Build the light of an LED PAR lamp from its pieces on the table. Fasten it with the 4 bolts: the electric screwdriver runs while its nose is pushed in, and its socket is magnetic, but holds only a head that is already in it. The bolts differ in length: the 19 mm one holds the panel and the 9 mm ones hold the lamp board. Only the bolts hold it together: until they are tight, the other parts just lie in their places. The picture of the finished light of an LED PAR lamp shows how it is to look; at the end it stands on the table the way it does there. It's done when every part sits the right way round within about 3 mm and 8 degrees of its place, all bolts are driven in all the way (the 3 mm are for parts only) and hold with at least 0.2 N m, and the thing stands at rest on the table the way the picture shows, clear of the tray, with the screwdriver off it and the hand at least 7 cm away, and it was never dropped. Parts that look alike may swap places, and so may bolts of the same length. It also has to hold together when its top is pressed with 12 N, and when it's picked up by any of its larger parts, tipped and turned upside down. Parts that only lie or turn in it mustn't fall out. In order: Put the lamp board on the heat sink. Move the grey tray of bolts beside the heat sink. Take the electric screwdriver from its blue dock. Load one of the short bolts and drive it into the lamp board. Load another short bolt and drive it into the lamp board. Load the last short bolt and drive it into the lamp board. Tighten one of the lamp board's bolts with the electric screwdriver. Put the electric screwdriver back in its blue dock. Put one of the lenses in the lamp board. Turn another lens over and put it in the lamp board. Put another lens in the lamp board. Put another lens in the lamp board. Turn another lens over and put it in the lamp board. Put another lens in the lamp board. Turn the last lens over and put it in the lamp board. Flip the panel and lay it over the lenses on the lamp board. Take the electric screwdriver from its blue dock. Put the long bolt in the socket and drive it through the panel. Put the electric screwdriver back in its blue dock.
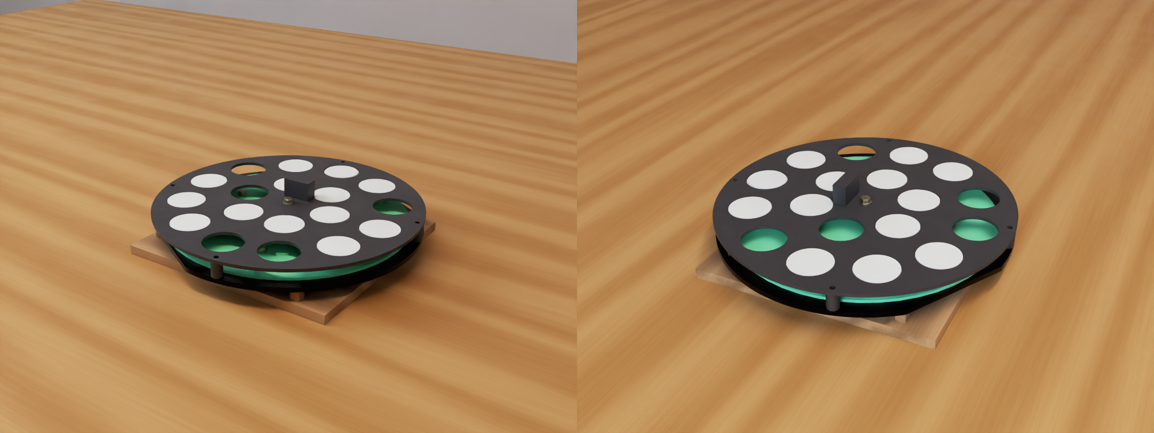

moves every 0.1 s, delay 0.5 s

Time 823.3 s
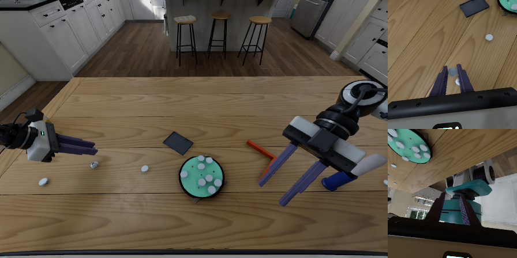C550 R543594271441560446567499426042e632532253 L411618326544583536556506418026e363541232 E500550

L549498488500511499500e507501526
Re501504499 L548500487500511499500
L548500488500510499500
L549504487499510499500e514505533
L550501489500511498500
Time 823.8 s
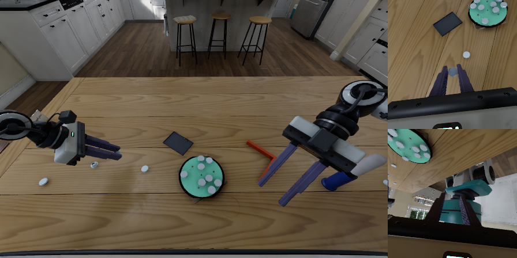C550 R543595271441560446567499426042e632533253 L438616319549583525538505408026e365544242 E500550

L550503487500511498500
L550506486500511498500e523507536
L550506487501510498500
L549506488501510498500
L547509488500510498500
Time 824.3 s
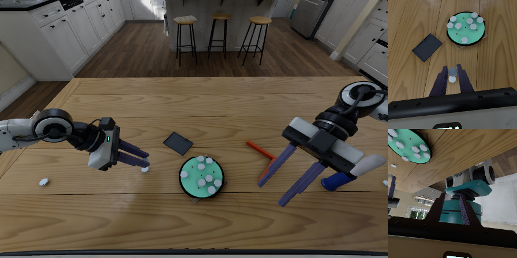C550 R543595271441560446567499426042e632533253 L466617312554583514519504402026e372546260 E500550

L543512490500509498500
L530514494501506498500
L515516497501503499500
L505511499e506504504
Re500498500 L501504499
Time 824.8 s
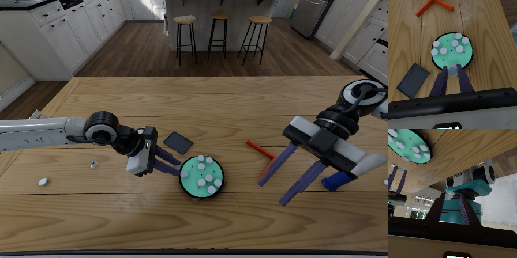C550 R543594271441560446567499426042e632533252 L494619304559581503499504400026e387550279 E500550

hold
hold
hold
hold
hold
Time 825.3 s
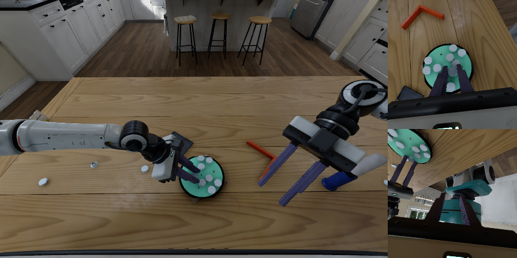C550 R543593271441560446567499426042e632533252 L505626302560580499491505401026e395553284 E500550

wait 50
L500502500
L500503500
L500504500
L500504501
L499504500
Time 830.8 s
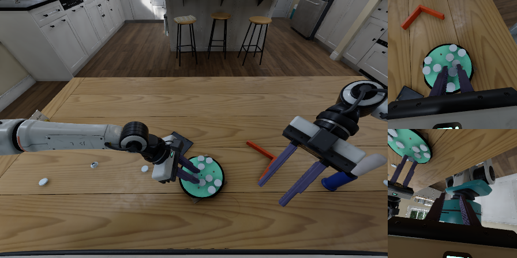C550 R543594271441560446567499426042e632533252 L505626302560580499491505401026e394554284 E500550

L499503500
L500502500
L500502500
L500503500
L500503500
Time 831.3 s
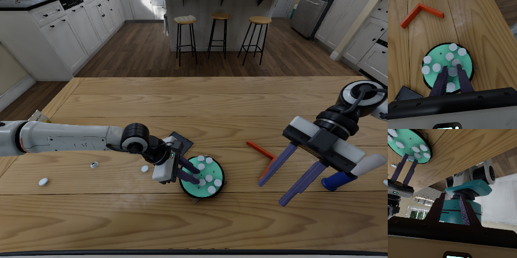C550 R543594271441560446567499426042e632533252 L505628302560580499491505401026e395555284 E500550

L500503500
L499502500
L499503500
L499504500
L500500500
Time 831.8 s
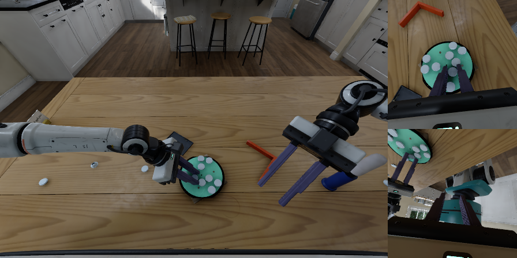C550 R543594271441560446567499426042e632533252 L505630302560580499491505401026e395556284 E500550

hold
L500500500
hold
hold
hold
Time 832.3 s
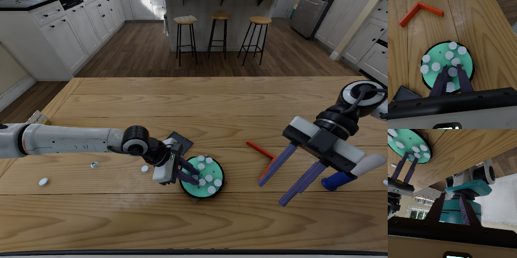C550 R543594271441560446567499426042e632533253 L505630302560580499491505401026e395556283 E500550

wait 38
L500500500500500500507
hold
hold
hold
hold
hold
hold
hold
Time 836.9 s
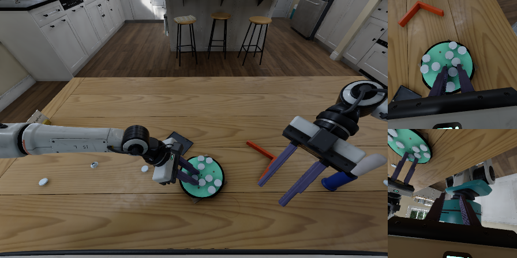C550 R543594271441560446567499426042e632533252 L505630302560580499491505401033e395556283 E500550

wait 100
R499500500
R492503503506496503500 L500493500
R481508508513491507500 L500484500
R469513513520486511500 L494477501499500501500
R460516518526482515500 L485474502499499502504
R456517519529480516500 L471482504499497503500
R454517519530479515500 L457496506499495504500
R453517519530478514500e473506534 L451503508498495505500
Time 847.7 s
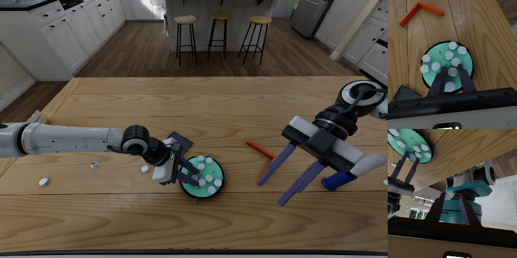C550 R541595273441561447570506429042e631533256 L505628302560580499491505401033e394554283 E500550

R453517519530477514500 L450504509498495505500e476490476
R454518518530477513500 L450504509499494505500
R454517517530477512500 L451503508499494506500
R454518519530476511500 L451505507498494506500
R455518521531475511500 L451503509499494506504e485492476
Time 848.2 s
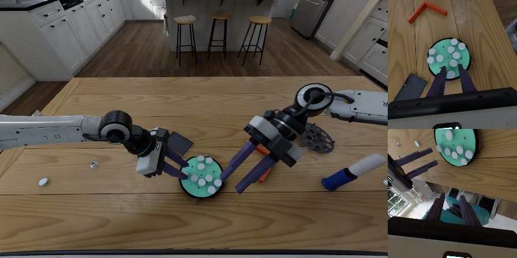C550 R517604284441569458581552473042e618536275 L490619304556583501497503400037e382548274 E500550

R455518520530475510500 L450503508499494506500
R455518519530475508500 L450503507499494505500
R454518519530474507500 L450504508499494505500
R454517520530473507500 L450504510500494506500
R455517520529473506500 L450504510500494506500e494494484
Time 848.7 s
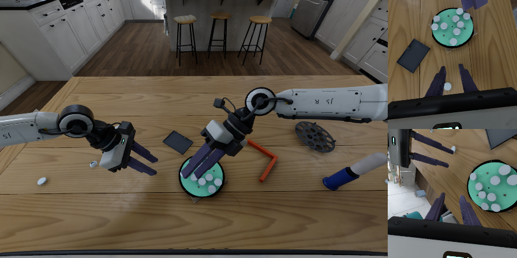C550 R490611295441575471563565542042e599541290 L463620309547588504508501400037e372542260 E500550

R457518520529473504500 L450504510499494505500
R463518518526476503500 L450504510500494505500
R471519515521480502500 L450505509500494505504
R482519511514488501500 L456506508500494505500
R491519506506496501500 L464509506500495505500
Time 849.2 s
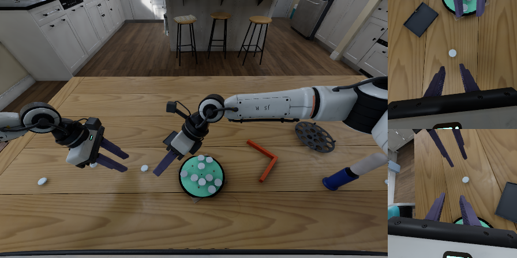C550 R464620304441579483518533593042e575548299 L435623314538592508519501402041e366540248 E500550

R498513503 L476514504500497503500
R500505501 L489517502
L497513500500500501497
hold
L500500500
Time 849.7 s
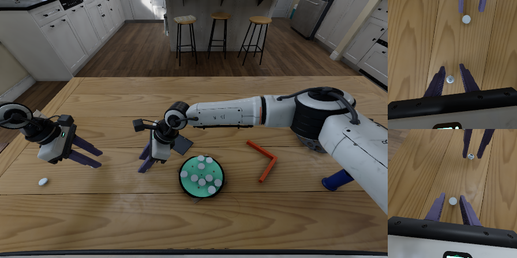C550 R448630310442581492483497598042e559554299 L409627319529595511530502405041e365541243 E500550

hold
hold
hold
hold
hold
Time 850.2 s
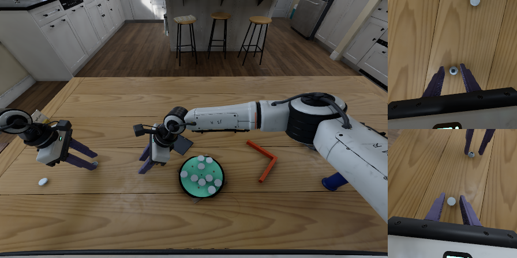C550 R447632311442581492483497598042e559555299 L404632320526596512531503405045e365542244 E500550

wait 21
R500503500500500500503
R499509500
R498513500500500500497
R498512499
R499509499500500500497
R500504500500500500497
hold
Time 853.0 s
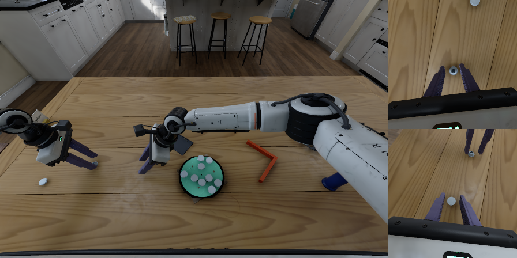C550 R447634311442581492483497599042e558556298 L404632320526596512531503405042e365542244 E500550

hold
R500500500500500500497
hold
R500500500500500500497
hold
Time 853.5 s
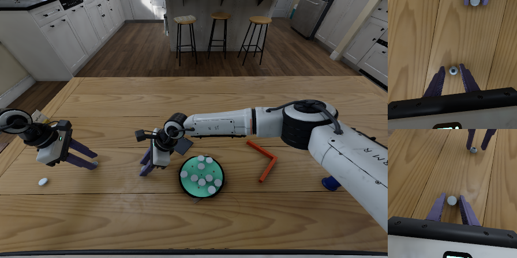C550 R447638310442581492483497598041e557559298 L404632320526596512531503405042e365542244 E500550

R500500500500500500497
hold
R500500500500500500497
hold
hold
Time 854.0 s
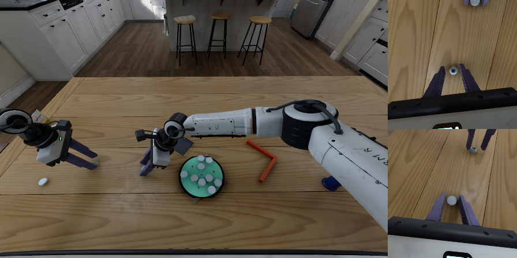C550 R447638311442581492483497598038e557559298 L404632320526596512531503405042e365542244 E500550

R500500500500500500497
R500500500500500500497
hold
hold
R500500500500500500497
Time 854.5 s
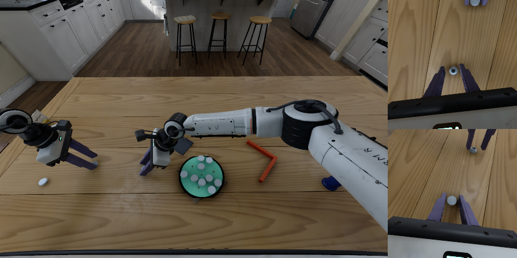C550 R447638311442581492483497598030e557559298 L404632320526596512531503405042e365542244 E500550

hold
R500500500500500500497
hold
hold
R500500500500500500497
R500500500500500500497
